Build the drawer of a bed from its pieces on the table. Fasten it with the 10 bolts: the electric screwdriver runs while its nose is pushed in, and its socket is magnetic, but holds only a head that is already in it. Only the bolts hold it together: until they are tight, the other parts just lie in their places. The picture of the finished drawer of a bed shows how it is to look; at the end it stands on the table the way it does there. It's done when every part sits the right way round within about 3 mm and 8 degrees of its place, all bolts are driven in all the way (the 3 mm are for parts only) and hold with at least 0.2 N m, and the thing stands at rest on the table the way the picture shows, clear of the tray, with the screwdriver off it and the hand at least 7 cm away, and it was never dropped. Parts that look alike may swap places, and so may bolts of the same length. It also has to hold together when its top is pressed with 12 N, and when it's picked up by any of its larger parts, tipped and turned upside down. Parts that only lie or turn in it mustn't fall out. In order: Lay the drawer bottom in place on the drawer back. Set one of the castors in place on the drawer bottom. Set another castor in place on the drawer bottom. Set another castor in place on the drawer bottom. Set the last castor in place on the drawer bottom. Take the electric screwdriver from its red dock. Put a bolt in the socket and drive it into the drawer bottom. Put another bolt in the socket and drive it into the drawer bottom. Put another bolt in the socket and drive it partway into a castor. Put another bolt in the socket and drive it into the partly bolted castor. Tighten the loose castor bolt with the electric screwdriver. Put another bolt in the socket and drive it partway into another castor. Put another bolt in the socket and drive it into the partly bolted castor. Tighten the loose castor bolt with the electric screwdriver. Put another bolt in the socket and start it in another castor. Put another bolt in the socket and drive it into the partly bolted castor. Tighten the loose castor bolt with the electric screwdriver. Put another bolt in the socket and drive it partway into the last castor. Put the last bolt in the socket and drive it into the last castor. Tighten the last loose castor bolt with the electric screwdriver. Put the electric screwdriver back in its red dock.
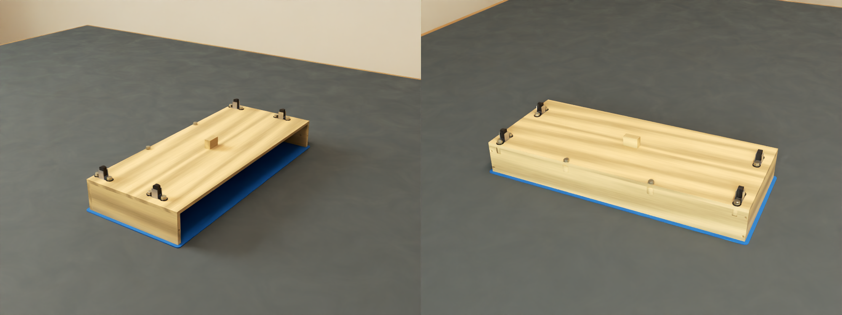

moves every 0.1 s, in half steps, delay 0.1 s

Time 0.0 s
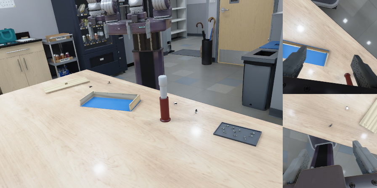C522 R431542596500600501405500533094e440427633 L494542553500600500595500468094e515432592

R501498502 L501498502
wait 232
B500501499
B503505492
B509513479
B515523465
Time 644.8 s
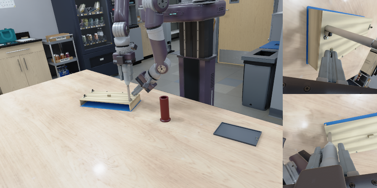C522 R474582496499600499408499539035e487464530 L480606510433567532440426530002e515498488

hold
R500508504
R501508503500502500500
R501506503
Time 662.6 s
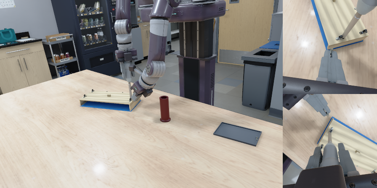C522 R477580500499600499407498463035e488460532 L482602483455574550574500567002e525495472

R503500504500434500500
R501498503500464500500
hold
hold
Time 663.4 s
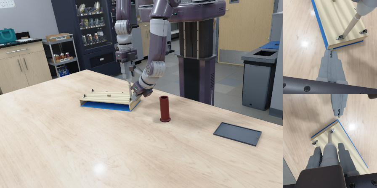C522 R477580501499600499427498431035e489460532 L482602483455574550574500567002e525494472

hold
hold
hold
hold
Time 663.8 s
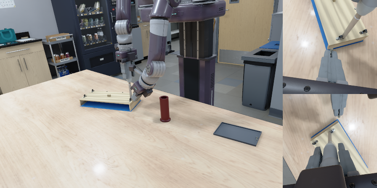C522 R477580501499600499427498431035e489460532 L482602483455574550574500567002e525494472

hold
R502498501
R502502501
R501506503498512499500
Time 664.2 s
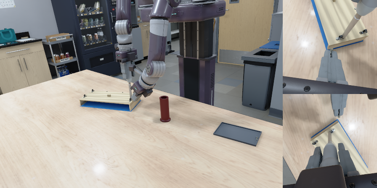C522 R477580501498600499427498432035e489460532 L482602483455574550574500567002e525494472

R501508503498542499500
R499506502499566497500
R498506504497574496500
R498506504497576496500
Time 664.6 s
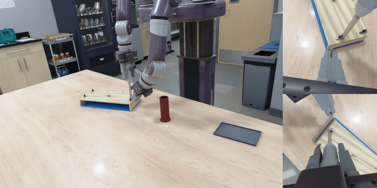C522 R477581500499600499408498461035e489461531 L482602483455574550574500567002e525495472

R498504504499576497500
R500504504498578499500
R500506504498578499500
R498506504499564497500
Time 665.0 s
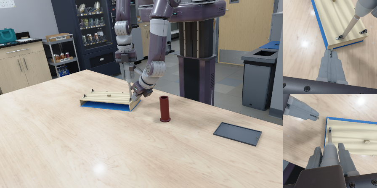C522 R476581501498600499402498518035e488461532 L482602483455574550574500567002e525495472

R500506504499534497500
R500506504498512499500
hold
R501506503
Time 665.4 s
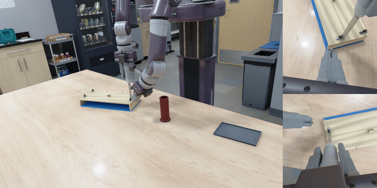C522 R476581501499600498408499540035e488462532 L482602483455574550574500567002e525495472

hold
hold
R501506503
hold
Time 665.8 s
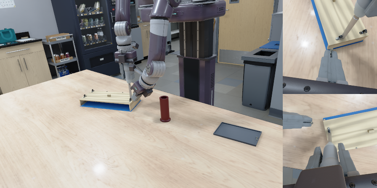C522 R476581501499600499408499540035e488462532 L482602483455574550574500567002e525495472

R503506504
hold
R501506503498502499500
R501508503
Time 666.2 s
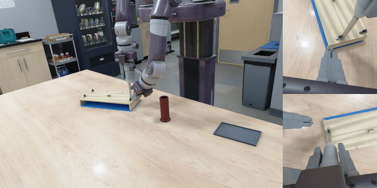C522 R476582501498600499408499540035e488462532 L482602483455574550574500567002e525495472

R501506503
hold
hold
R501508503
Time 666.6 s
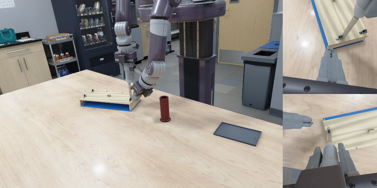C522 R476582501498600499408499540035e488462532 L482602483455574550574500567002e525495472

hold
hold
R503506504498502499500
hold
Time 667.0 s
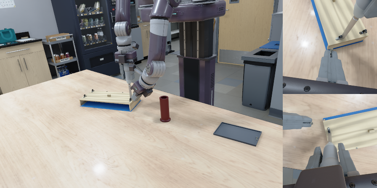C522 R476582501499600499408499540035e488462531 L482601483455574550574500567002e525495472

hold
R501508503
hold
hold
hold
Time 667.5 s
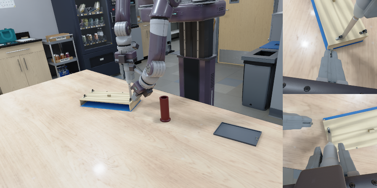C522 R476582501499600499409499541035e488462531 L482601483455574550574500567002e525495472

R503506504500502500500
hold
hold
R500508504
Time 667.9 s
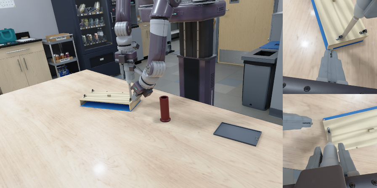C522 R476582501498600499409499541035e488462531 L482602483455574550574500567002e525495472

hold
hold
hold
hold
R502506505498502499500
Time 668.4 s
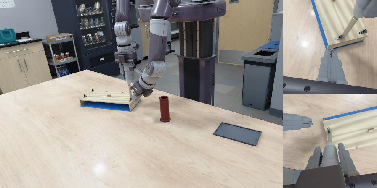C522 R476582501498600499409499541035e488462531 L482601483455574550574500567002e525495472

hold
R501508503
hold
hold
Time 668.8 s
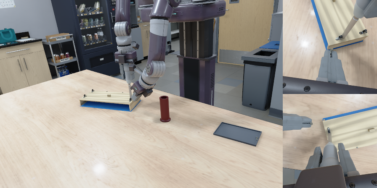C522 R476582501499600499409499542035e488462531 L482601483455574550574500567002e525495472

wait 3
R502506505
hold
hold
R501506503
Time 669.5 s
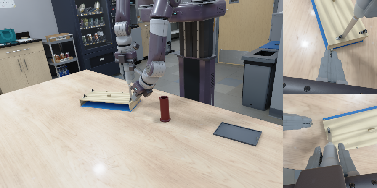C522 R476582501498600498409499542035e488462532 L482602483455574550574500567002e525495472

hold
hold
hold
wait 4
L490502511
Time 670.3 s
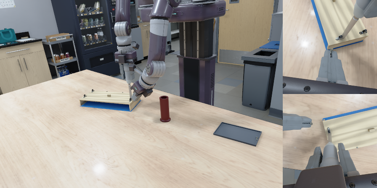C522 R476582501499600499409499542035e488462531 L482601483455574550574500567002e525495472

L474506527
L461510541
L455514549
L466520539
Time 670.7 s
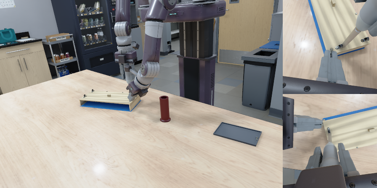C522 R476582501499600499409499542035e488462531 L475604489455574551575500567002e521496476

L484524519
L498520504
R502502501 L503512499
R500500500
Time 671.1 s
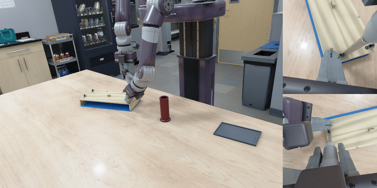C522 R476582501499600499409499542035e488462531 L472608493455573551575500567002e519502481

R500498500
R499492502
R501486503
R501480503
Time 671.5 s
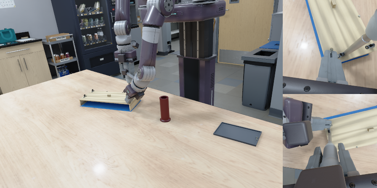C522 R476581501499600498409500542035e488461532 L472608493455573551574500567002e519502481

R501476503
R501482503
hold
hold
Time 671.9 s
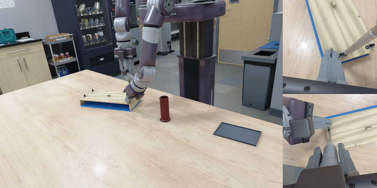C522 R476577501499600498409500542035e488458533 L472608493455573551574500567002e519502481

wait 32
L499500502
L499494502
L499482502
L510472493
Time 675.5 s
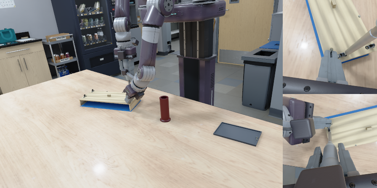C522 R476577501499600498409500542035e488458533 L472608493455574550574500567002e519502481

L531472472
L544478459
L544486459
R499494502500502500500 L534490470
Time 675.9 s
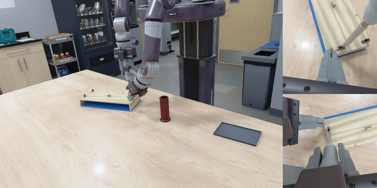C522 R476577501499600498409500542035e488458533 L477603487454574550574500567002e522496476

R496488505499502497500 L518488486
R494478508494504493500 L507480503
R488472512492508489500 L511468514497500496500
R482468514490512484500 L516464523497502496500
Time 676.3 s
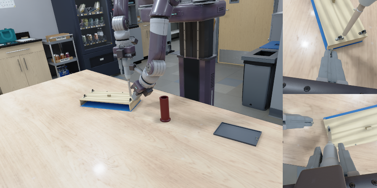C522 R475575501501600497410503544035e487456534 L482600483455574550574500567002e525492472

R479466517488514479500 L514464531497502496500
R477470516485514475500 L505472536497500496500
R478476518485516475500 L495482535
R479480521485518475500 L490490531
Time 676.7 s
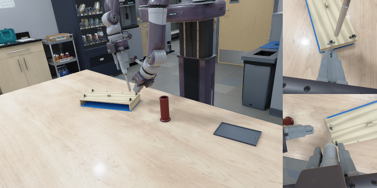C522 R471568504515598486417520552035e479451542 L484593489457576548574500567002e523482475

R480480524483518474500 L491496520
R480480524482516476500 L493498510500500500500
R482482525482516476500
R484484524483516479500
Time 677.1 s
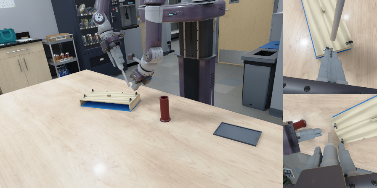C522 R466564508531591471430542558035e471451551 L482592493457576548574500567002e521481477

R488482521483514481500
R493482514483512483500
R499488506486510487500
R504498500491506491500
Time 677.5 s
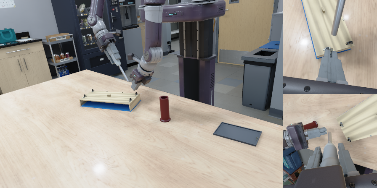C522 R463561512539580456444559558035e465453559 L482592493457576548574500567002e521481477

R510506493495502496500
R512510493496502498500
R512510493
R509506495500500500500
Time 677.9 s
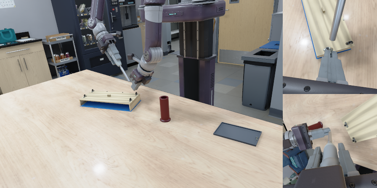C522 R464562511541576450449565556035e464456560 L482592493457576548574500567002e521481477

hold
hold
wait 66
R502498501
R504500502
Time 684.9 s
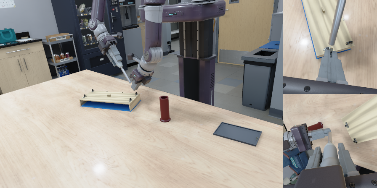C522 R465563510542576450449565557035e465457559 L482592493457576548574500567002e521481477

R506502501
R506506501 L502496501
R506508501
R506504501
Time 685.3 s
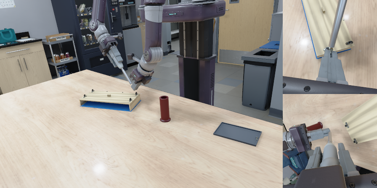C522 R466565510542576451449565557035e465458559 L482592493457576548574500567002e521481477

R504502500
R504500500
R501496503 L502496501
hold
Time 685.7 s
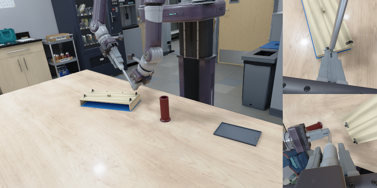C522 R467566510541576450449565557035e465459558 L482592493457577548574500567002e521481477

hold
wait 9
R504496500
R504494497
R503496499506512492500
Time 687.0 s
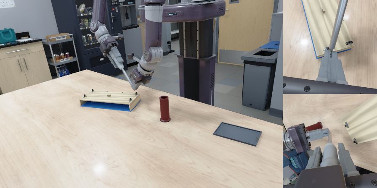C522 R467565510541576450449565557035e465459558 L482592493457576548574500567002e521480477

R503500499520538476500
R502500501530556463500
R503500504532562460500
R504500506526552468500
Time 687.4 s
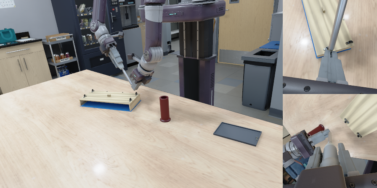C522 R467565509542577451475562575035e464458557 L482592493457577548574500567002e521480477

R503498504512526484500
R502498501496494503500
R503498499480462524500
R504498497470444537500
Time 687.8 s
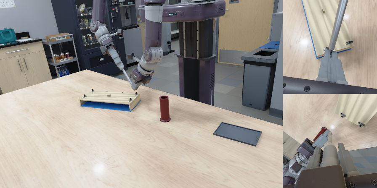C522 R467566510542576450499555583035e463458557 L482592493457577548574500567002e521480477

R504498497465438541500
R504496497465436541500
R503496499467436542500
R503498499467438542500
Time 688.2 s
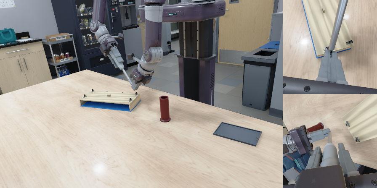C522 R467565509542576450448565556035e465459558 L482592493457577548574500567002e521481477

R504498500465438541500
R504496502472450531500
R504498502486476516500
R502498501497494505500
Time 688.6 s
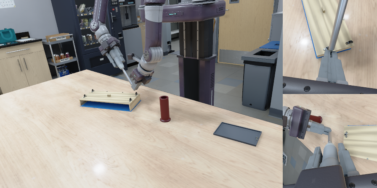C522 R467565509542576450416553510035e468460560 L482592493457577548574500567002e521481477

hold
R502498501500500500500
hold
hold
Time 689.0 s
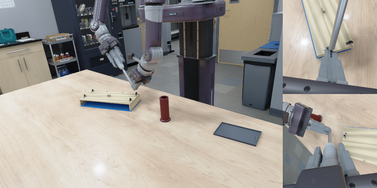C522 R467565509542576450414551507035e468460560 L482592493457577548574500567002e521480477

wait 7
R501496503
R500496504
hold
hold
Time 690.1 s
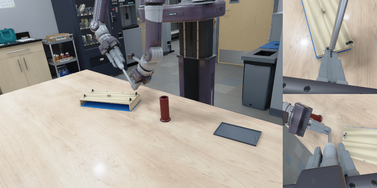C522 R467565509542576450414551507035e468460560 L482591493457576548574500567002e521480477

hold
hold
R501496503
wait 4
R500496500
R499494502
hold
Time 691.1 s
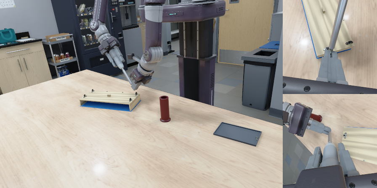C522 R467564509542576450414551507035e468460560 L482592493457576548574500567002e521480477

hold
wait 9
R504498502
R507500499
R505500498510516489500
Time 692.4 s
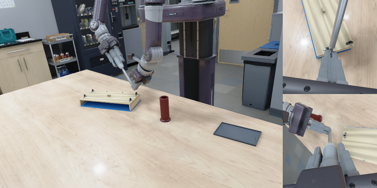C522 R467564509542576450415551507035e468459560 L482592493457576548574500567002e521480477

R503500499524542473500
R501502503530558463500
R500502504532562460500
R500502504532562460500
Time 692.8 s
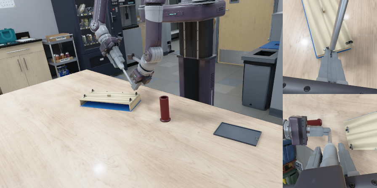C522 R467565509542576450435563543035e467459559 L482592493457577548574500567002e521481477

R503500504534564461500
R504500502534564461500
R502498501532562460500
R501498503523544469500
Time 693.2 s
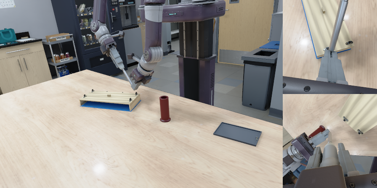C522 R467566509541577451485559579035e465458557 L482591493457576548574500567001e521480477

R499496502510520487500
R500496500492488507500
R500496500476456527500
R502494501467440538500
